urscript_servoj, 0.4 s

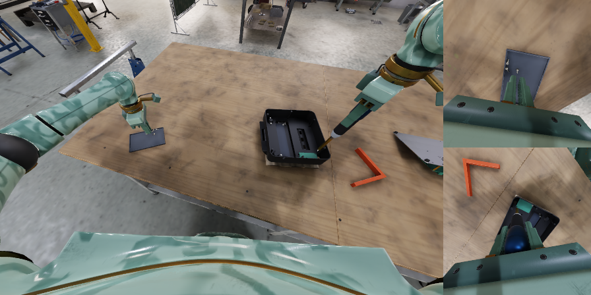R joints 121 66 -107 110 134 -109 40, 459 -340 235, 0 0 -100, -62 78 0, 35. L joints 66 47 -62 82 102 -108 172, 543 334 45, -1 1 -100, -95 -30 1, 7. Torso joints 275. Base. Head 3 58. Camera 161 3 536, 53 2 -85, 5 -100 0
servoj([2.1157, 1.1526, -1.8612, 1.9241, 2.3385, -1.9041, 0.6936]) # right
rq_move(175) # right
servoj([1.1473, 0.8176, -1.0844, 1.4276, 1.7768, -1.8804, 2.9939]) # left
rq_move(239) # left
set_torso([0.275])
set_base([0.000, 0.000, 0.0000])
set_head([0.0462, 1.0107])

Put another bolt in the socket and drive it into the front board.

servoj([2.1181, 1.1513, -1.8615, 1.9233, 2.3424, -1.9076, 0.6957]) # right
rq_move(196) # right
servoj([1.1303, 0.8112, -1.0818, 1.4174, 1.7466, -1.8508, 2.9751]) # left
rq_move(236) # left
set_base([0.000, 0.000, 0.0001])
